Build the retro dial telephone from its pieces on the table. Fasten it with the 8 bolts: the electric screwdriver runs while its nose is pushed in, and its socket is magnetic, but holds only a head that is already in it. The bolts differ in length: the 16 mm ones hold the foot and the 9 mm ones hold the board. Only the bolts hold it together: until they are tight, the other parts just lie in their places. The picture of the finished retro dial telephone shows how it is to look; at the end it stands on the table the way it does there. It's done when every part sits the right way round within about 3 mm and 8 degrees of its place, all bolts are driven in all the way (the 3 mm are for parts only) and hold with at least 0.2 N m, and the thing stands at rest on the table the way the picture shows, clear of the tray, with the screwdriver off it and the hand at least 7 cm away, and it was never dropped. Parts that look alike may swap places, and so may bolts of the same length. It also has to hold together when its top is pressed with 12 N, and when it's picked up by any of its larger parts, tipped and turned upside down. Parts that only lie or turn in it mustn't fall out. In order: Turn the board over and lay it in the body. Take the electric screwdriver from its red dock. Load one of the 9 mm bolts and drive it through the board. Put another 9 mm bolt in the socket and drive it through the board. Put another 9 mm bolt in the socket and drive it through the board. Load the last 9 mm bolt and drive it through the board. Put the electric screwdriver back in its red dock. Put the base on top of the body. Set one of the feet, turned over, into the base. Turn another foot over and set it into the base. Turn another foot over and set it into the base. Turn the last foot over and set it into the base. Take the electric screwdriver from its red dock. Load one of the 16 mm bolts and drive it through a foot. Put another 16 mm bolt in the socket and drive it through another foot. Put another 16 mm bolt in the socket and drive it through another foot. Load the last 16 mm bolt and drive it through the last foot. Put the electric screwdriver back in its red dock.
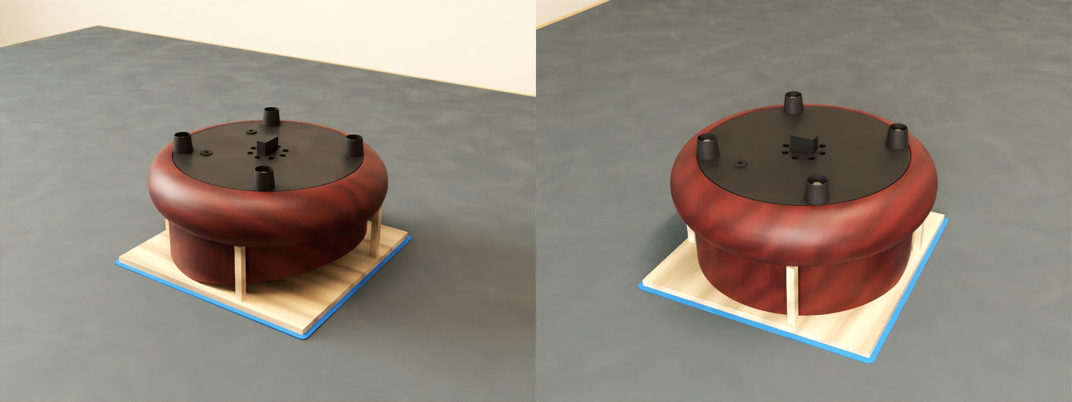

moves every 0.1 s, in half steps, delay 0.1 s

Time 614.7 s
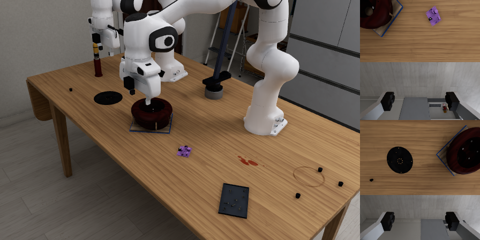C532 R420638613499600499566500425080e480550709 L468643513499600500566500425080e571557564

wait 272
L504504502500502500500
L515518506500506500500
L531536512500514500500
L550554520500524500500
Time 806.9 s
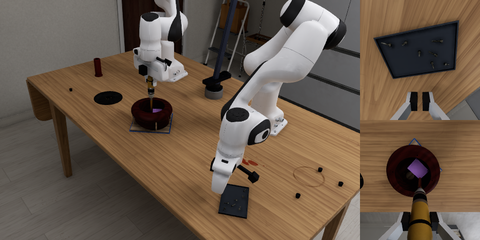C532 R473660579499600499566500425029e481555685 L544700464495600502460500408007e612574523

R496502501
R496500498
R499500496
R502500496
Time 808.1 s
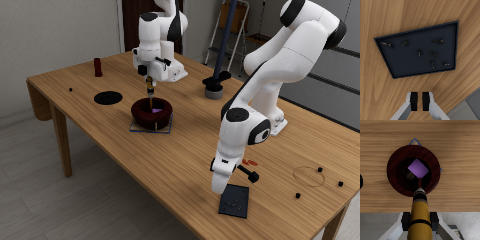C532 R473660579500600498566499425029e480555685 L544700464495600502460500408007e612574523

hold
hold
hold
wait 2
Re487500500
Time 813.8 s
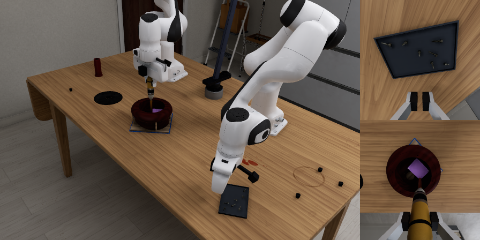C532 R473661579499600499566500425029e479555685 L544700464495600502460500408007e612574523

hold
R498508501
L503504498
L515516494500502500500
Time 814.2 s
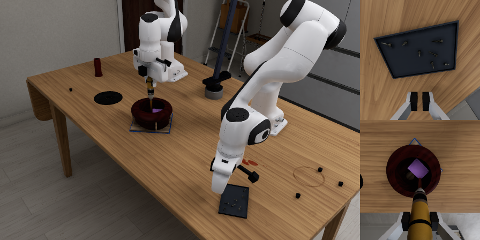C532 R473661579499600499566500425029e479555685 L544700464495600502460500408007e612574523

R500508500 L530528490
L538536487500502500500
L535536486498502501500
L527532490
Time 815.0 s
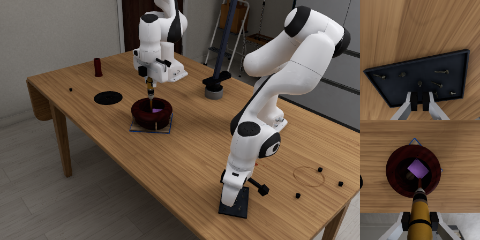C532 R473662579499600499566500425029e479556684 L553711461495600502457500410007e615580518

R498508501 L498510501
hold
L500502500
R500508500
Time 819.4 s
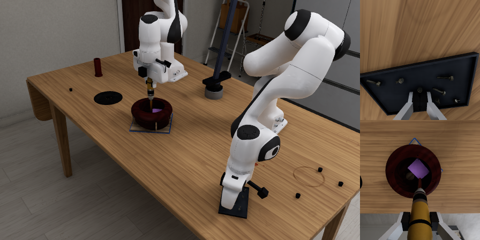C532 R473662579500600499566500425029e479556684 L553714461495600502458500409002e615582516

hold
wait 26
L500498500
L500484503
L496468508500498500500
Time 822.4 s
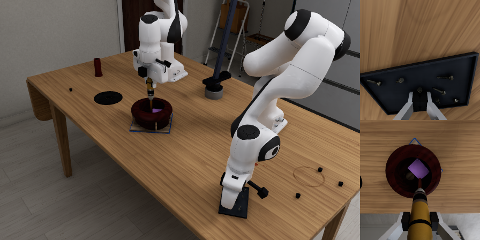C532 R473662579500600499566500425029e479556684 L553713461495600502458500409002e615582516

L490458520504490502500
L481456534511478504500
L474456549519458508500
L469456558527440512500e519476528
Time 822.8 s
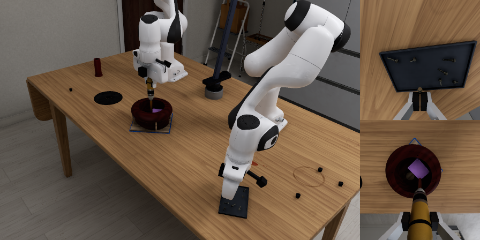C532 R473662579500600499566500425029e479556684 L550704466492600506469503405002e615576521

L465460564534432512500
R501506502 L464464565540432510500
R501492502 L462466569543432508500
R501476502 L464468572545432504500
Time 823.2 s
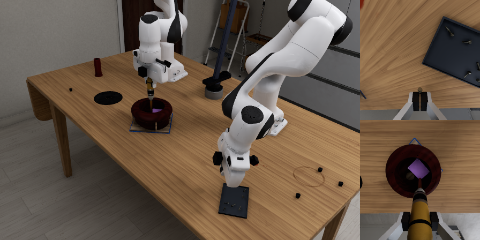C532 R473662579500600499566500425029e479556684 L543696479478595523516527405002e618571527

R501466502 L462468573547436500500
R500456500 L461470572550438497500
R499454498 L461472572552440493500e515500506
R499458498 L461474572554440492500
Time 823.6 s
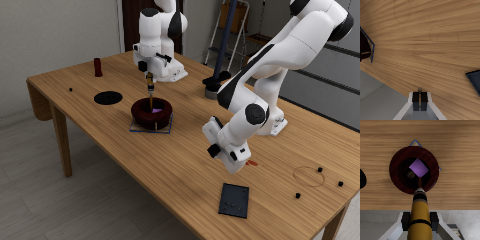C532 R473655579499600499566500425029e479554687 L535690495464584540556554437002e621569531

R500458497 L459476573557444490500
R502456496 L459478573558446487500
R510448487 L458480571561450484500
R522440476 L458480571562454483500
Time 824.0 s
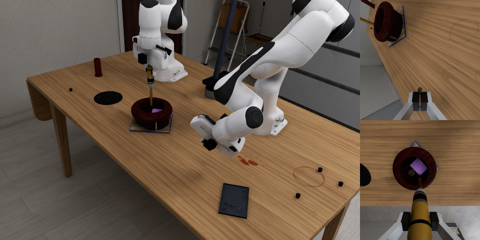C532 R473646579499600499566500425029e480553690 L527685510452569554578562490002e622569532

R537434460 L457482572564458479500
R549434448 L457482572565460476500
R558438441 L458484574568464477500
R563448438 L458486571568468477500
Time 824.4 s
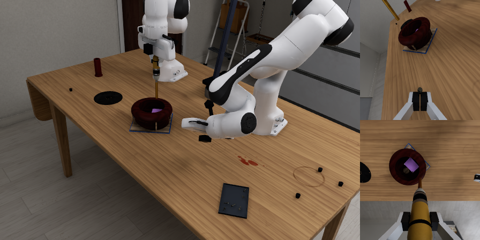C532 R482633570499600499566500425029e481554688 L519682525443550565582541541002e621570529

R565460434 L459490568562474476500e495532464
R567472430 L461492562554480479500
R566490431 L467496552535488486500
R560508437 L471498542516496495500
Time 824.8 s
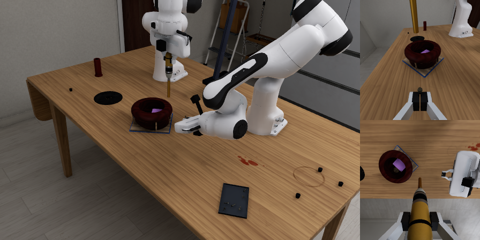C532 R495625555499600499566500425029e482559676 L510680539437531571576504565002e620576523

R545522456 L478502531504500499500
R526526475 L484504522
R510524487 L484506519500500500500
R502522496 L485506516
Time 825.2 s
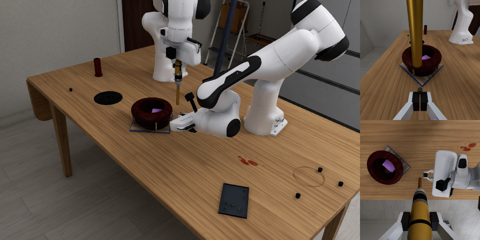C532 R503629547499600499566500425029e484566666 L506680545437529572575500566002e618579520

R500522500 L491504512
R500520500
hold
R500502500
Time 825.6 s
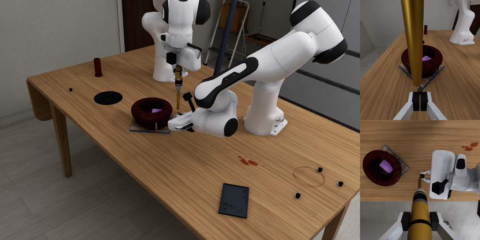C532 R503634547499600499566500425029e484567665 L504681547437529572575500566002e616580518

hold
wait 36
R500500500
R500504500
R501508502
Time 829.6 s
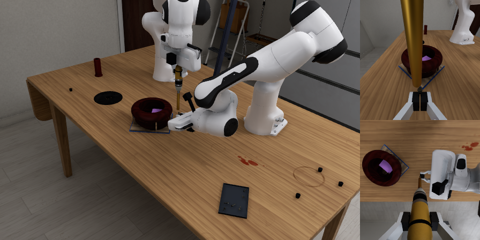C532 R503634547499600499566499425029e484567665 L504681547437529572575500566002e616580518

R503510500
R504508502
R504508502
R503506500
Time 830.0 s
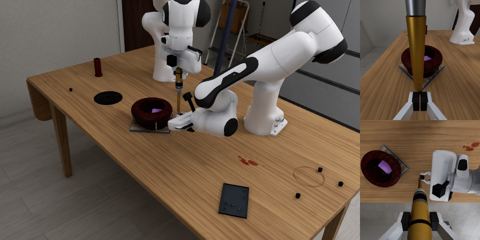C532 R504636547499600499566500425029e484567665 L504681547437529572575500566002e616580518

hold
hold
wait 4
R501498502
hold
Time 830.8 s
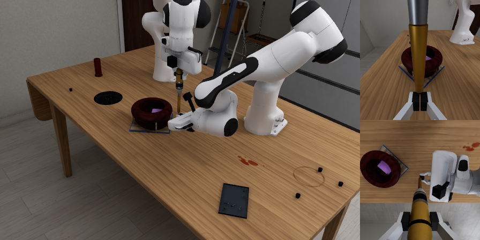C532 R504637547499600499566500425029e484567664 L504681547437529572575500566002e616580518

hold
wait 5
R500502500
R500506500
R500508500
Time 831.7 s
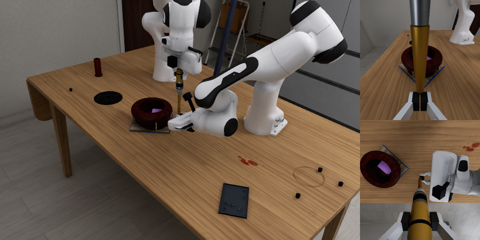C532 R504637547499600499566499425029e484567665 L504681547437529572575500566002e616580518

R500506500
R500508500
hold
R501510502
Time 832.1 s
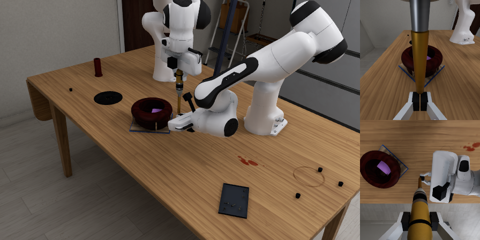C532 R504638547499600499566500425029e484567664 L504681547437529572575500566002e616580518

hold
R500510500
R500510500
hold
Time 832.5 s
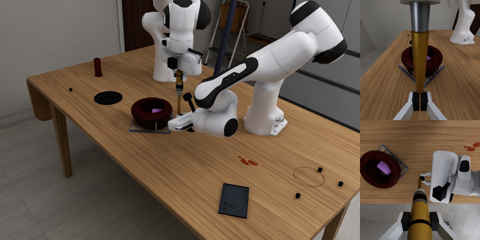C532 R504639547499600499566500425029e484567664 L504681547437529572575500566002e616580518

R500510503
hold
hold
R500510500
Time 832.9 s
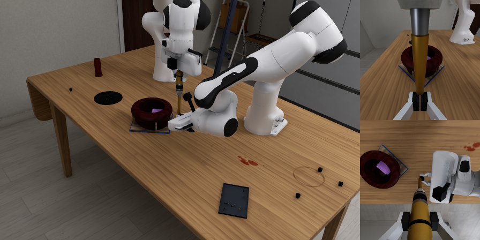C532 R504639547499600499566499425029e484567664 L504681547437529572575500566001e616580518

hold
hold
hold
hold
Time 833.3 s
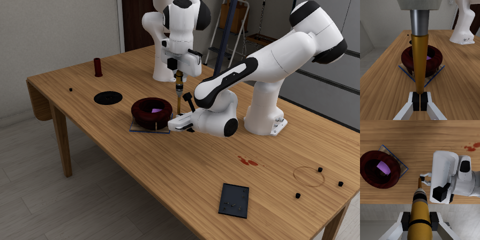C532 R504639547499600499566500425029e484568664 L504681547437529572575500566000e616580518

hold
hold
R501506502
R501502502
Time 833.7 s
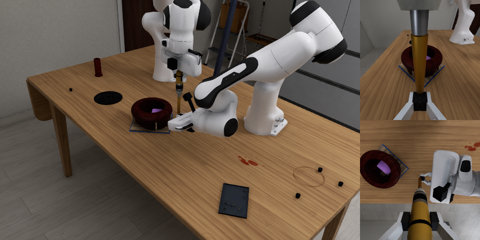C532 R504639547499600499566500425029e484568664 L504681547437529572575500566000e616580518

R503500500
hold
hold
R500498500500500500500 L500500500
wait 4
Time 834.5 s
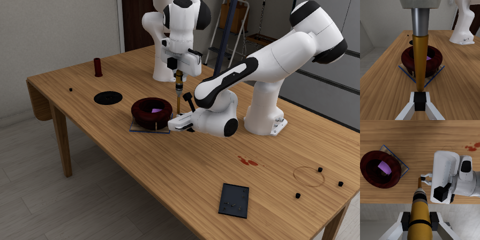C532 R504639547499600500566501425030e484568664 L504681547437529572575500566000e616580518

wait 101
R490498517 L508496491
R479498538 L519492478
R466494561 L526490468
R457492577 L526490468498500501500
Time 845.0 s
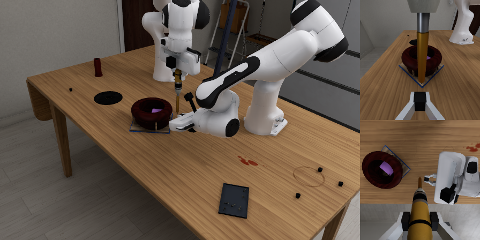C532 R502639551499600499566500425029e483565668 L506680545437529572575500566000e617579519

R453490585 L528492464488506507500
R450494587500500500500 L529496458472512516500
R451498589 L531498454454518525500
R453504588 L531500454441526534500
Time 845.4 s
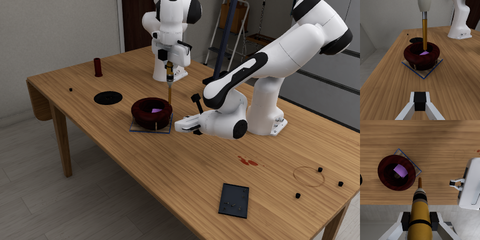C532 R493638568499600498566499425029e483556684 L512679537438533571578511562000e621575524

R459516586502502499500 L531502454433532538500e521486524
R463530580 L531504454432536536514
R474536562 L531502454435540534509
R487536540 L532504456437544532500
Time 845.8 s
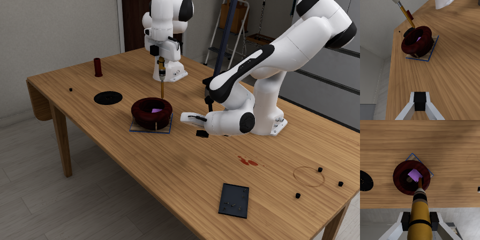C532 R485641586500600498566499425029e484551700 L519679527443549566579554529000e625571529

R497532520 L532504456438546531500
R502526509 L532504456440548530500
R502524503 L534506455443552528500
R504524502 L535506454444556525500
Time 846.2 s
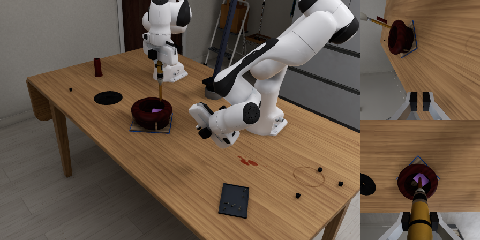C532 R483648592500600499566499425029e484550702 L525679518450564558563573473008e628569534

R504524502 L535506456445558524500
R505524504 L535508456447560522500
R504524502 L535510456450562520500
R504522502 L535510456452564519500
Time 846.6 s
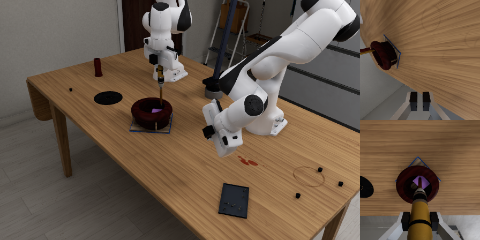C532 R484654592500600499566499425029e484551700 L533681508460578549527560425008e631569536

R504516502 L535510456455566516500
L535510456455568514500
L534512459457570510500
L536514458460572507500
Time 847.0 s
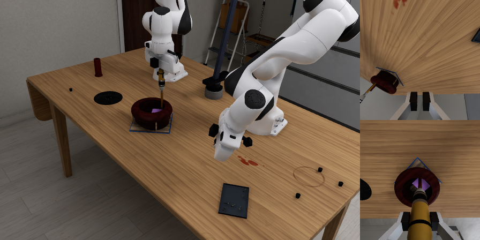C532 R485657593500600499566499425029e484551698 L540683499471588537478531408008e633569537

L536516458464574505500
L537516460466576501500
L537518462467578500500
L537518460470578497500
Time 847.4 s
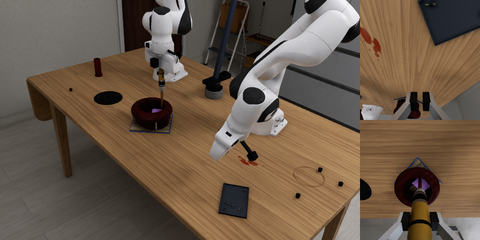C532 R485657593500600499566499425029e484551698 L548686490483596524430506429008e634570537

L537522462472578493500
L535526464476576491500e499508488
L538534464482558493500
L542542463491532494500
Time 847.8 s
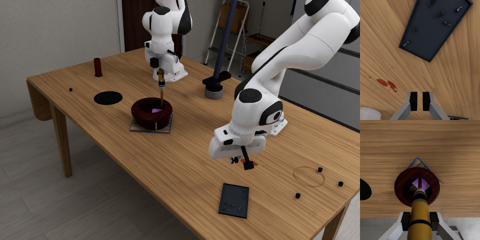C532 R485657593500600499566499425029e484551698 L555691482497599510402499480008e634572535

L532542473495512496500
L518536487
L505522496
hold
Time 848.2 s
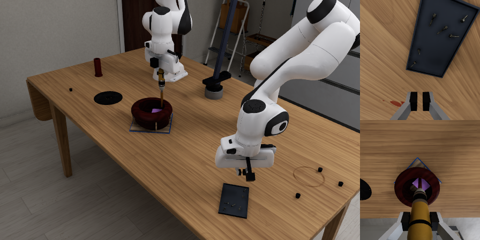C532 R485657593500600499566499425029e484551698 L562699476500600505400500495008e635576530

hold
hold
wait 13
R500502500
R500504500
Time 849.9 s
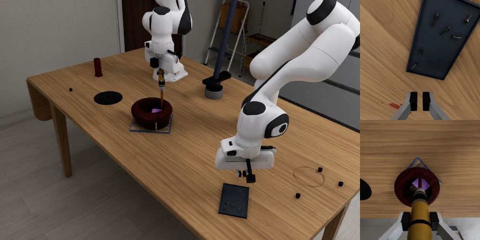C532 R485657593500600499566499425029e484551698 L562700476500600505400500494008e635576530

R501506502
hold
R502502499
hold
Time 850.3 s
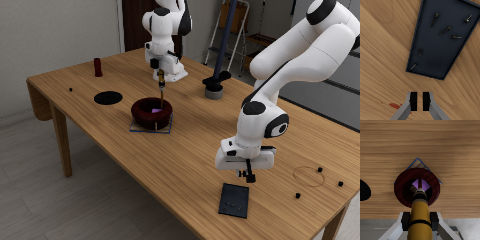C532 R485658593500600499566499425029e484551698 L562700476500600505400500494008e635576530

hold
hold
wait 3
R498502501
hold
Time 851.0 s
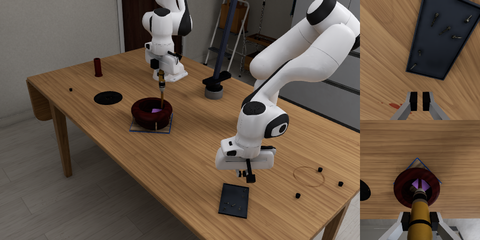C532 R485659593500600499566499425029e484551698 L562700476500600505400500494008e635576530

R500502500
hold
R500502500
hold
hold
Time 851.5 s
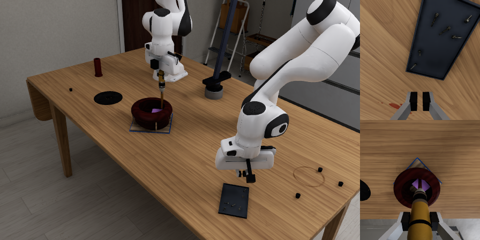C532 R485659593500600499566499425029e484551697 L562700476500600505400500494008e635576530

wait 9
R503502500
R506502501
R504502502
hold
R496498501
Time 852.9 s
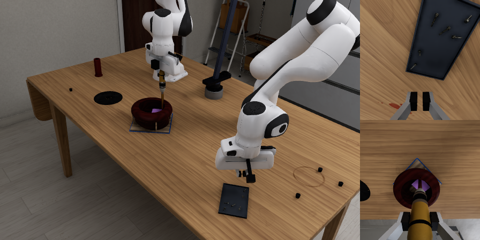C532 R485660593499600499566499425029e484551697 L562700476500600505400500494008e635576530

hold
R496500498
R500502497
hold
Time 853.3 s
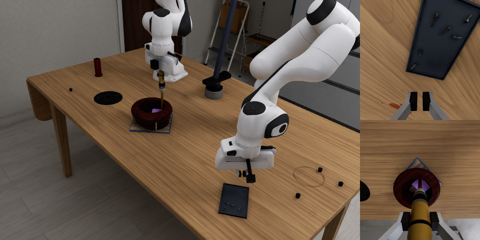C532 R485660593500600498566499425029e484551697 L562700476500600505400500494008e635576530

R503500498
R502500499
R501500502
R500502503
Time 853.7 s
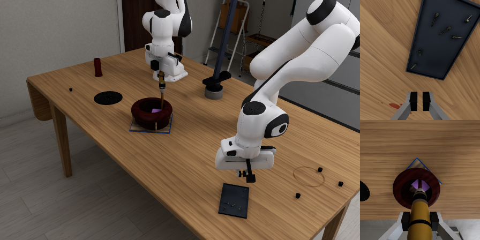C532 R485660592500600499566499425029e483552697 L562700476500600505400500494008e635576530

hold
hold
hold
hold
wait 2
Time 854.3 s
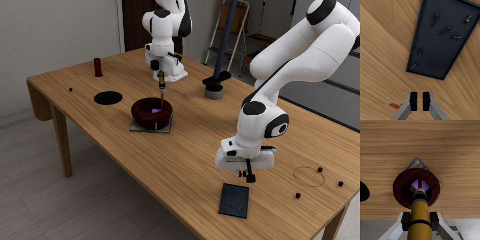C532 R485660593500600498566499425029e484551697 L562700476500600505400500494008e635576530

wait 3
R497502500
R494500499
hold
R500500500
R504500502
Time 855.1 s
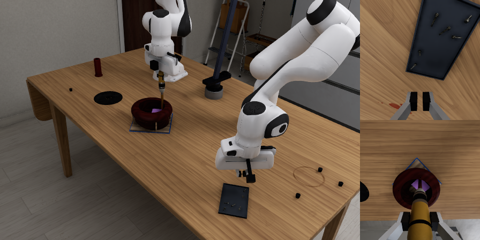C532 R485660592501600498566498425029e483551697 L562700476500600505400500494008e635576530

R504500505
R499500506
R496500505
R494500502
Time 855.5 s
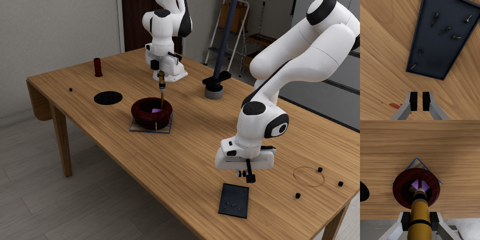C532 R485660593500600497566498425029e484551698 L562700476500600505400500494008e635576530

R494500499
R498502497
R500500497
R502500499
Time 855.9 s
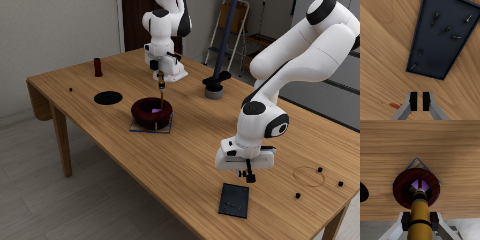C532 R484660593501600498566498425029e483551697 L562700476500600505400500494008e635576530

R502500503
hold
R499502506
R497502502
